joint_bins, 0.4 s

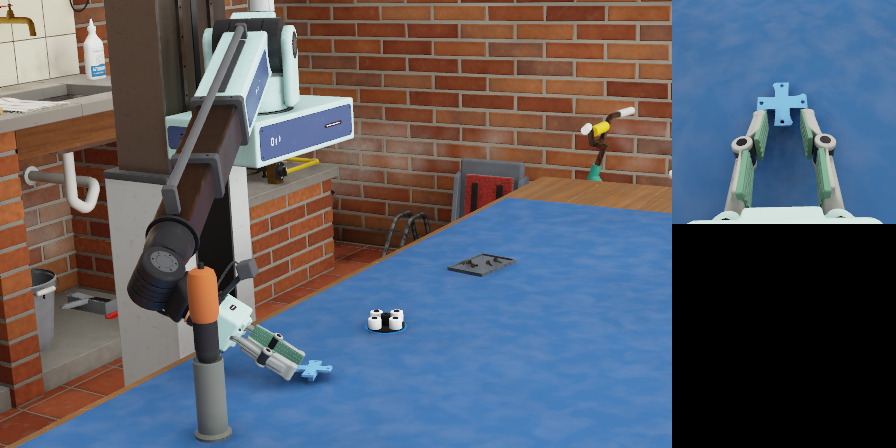R joints 64 70 164 154 60 -76 75, 546 -591 783, 79 31 -53, 37 -93 0, 34. Torso joints 677. Base. Camera 1461 -1806 1379, -54 80 -25, 83 55 -4

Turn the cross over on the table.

128 128 127 128 129 130 128 26 128 128 128 128
